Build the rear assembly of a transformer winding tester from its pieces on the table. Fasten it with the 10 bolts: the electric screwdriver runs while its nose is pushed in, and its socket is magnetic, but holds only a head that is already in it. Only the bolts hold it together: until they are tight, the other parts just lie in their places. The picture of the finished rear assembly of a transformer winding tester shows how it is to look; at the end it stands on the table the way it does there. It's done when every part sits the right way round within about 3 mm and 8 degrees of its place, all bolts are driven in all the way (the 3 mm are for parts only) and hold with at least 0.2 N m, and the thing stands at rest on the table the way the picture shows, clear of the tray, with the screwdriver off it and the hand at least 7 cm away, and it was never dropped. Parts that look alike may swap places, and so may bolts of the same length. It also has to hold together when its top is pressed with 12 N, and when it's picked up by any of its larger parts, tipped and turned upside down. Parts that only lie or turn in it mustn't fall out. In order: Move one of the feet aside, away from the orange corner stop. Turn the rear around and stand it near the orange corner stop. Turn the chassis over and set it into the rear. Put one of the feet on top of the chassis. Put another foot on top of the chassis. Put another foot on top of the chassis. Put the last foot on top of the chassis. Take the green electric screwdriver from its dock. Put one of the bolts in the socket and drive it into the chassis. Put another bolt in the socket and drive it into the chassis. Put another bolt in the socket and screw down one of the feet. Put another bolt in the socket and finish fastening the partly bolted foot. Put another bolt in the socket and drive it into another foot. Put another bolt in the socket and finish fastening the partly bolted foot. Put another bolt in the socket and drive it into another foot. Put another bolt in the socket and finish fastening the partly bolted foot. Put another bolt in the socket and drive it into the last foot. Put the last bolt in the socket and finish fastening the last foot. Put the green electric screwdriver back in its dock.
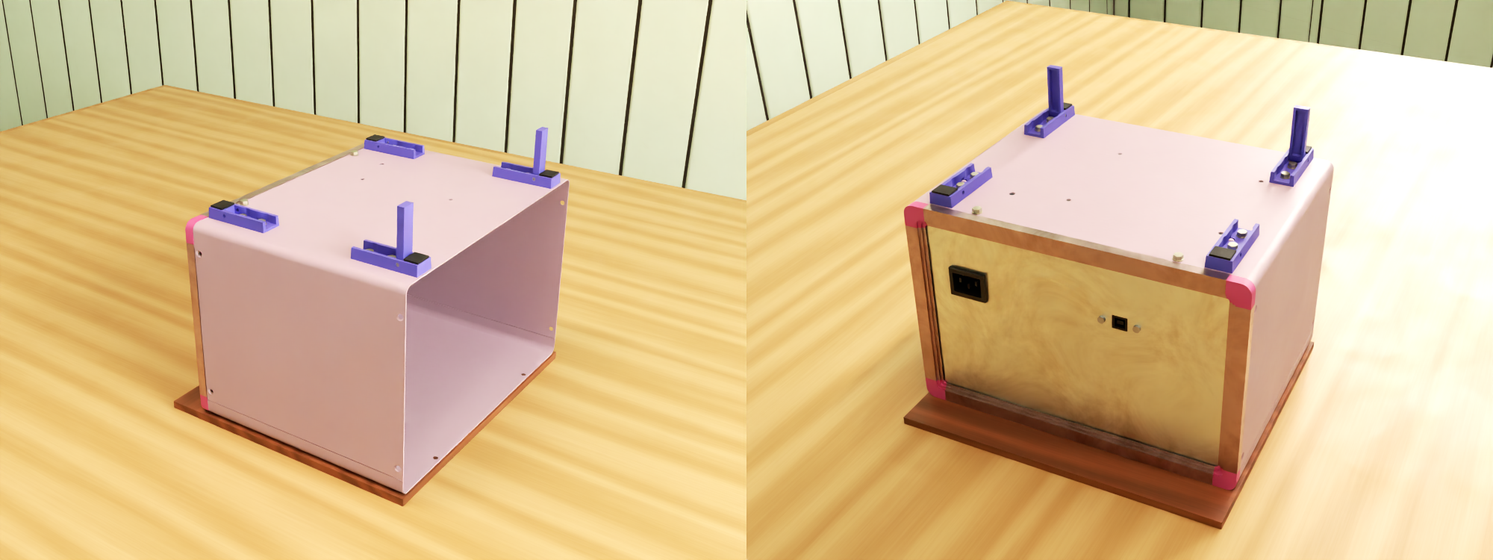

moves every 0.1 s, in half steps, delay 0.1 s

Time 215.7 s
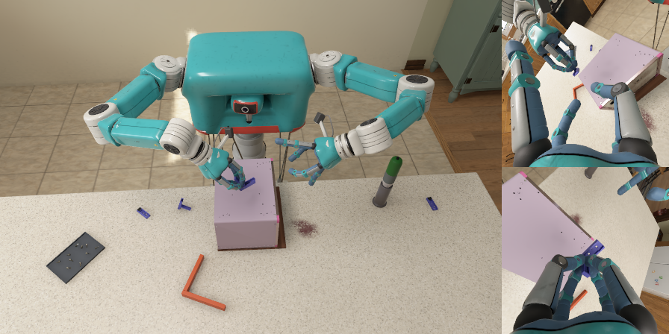C549 R496699411562579496500495400004t500492623i504500623m500510622r493500622e404680451 L532686416415553505507501600026t500520623i593500611m500481623r409500613e620671469

R457540475503498552500i478497484m501482489r520497486
R465542481502498551500i478497484m501482489r520497486e547472491
R472538488502498548500i478497484m501482489r520497486
R482532493501498544500i478497484m501482489r520497486
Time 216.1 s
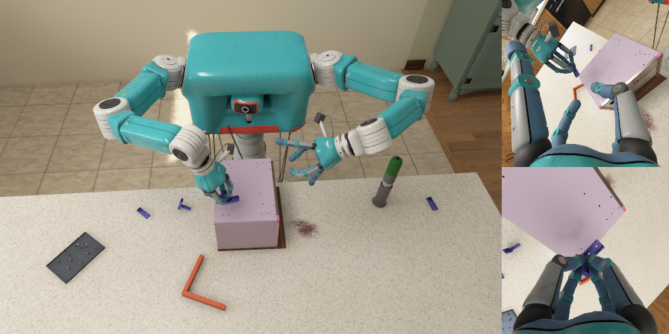C549 R486709406528596499503498400004t500492623i504500623m500510622r493500622e413673449 L532686415415553505507501600026t500520623i593500611m500481623r409500613e620671469

R492530497502498537500i478497484m501482489r520497487
R497524500501500527500i478497484m501482489r520497487
R500522503i478497484m501482489r520497487
R500516503i478497484m501483489r520497486
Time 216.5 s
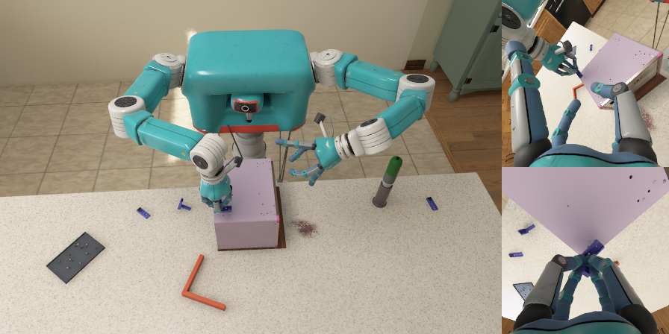C549 R482716405501600500504500400004t500492623i504500623m500510622r493500622e423671448 L532686415415553505507501600026t500520623i593500611m500481623r409500613e620671469

R501508501i478497484m501483489r520497486
Ri478497484m501483489r520497486
Ri478497484m501483489r520497486
Ri478497484m502483490r520497487
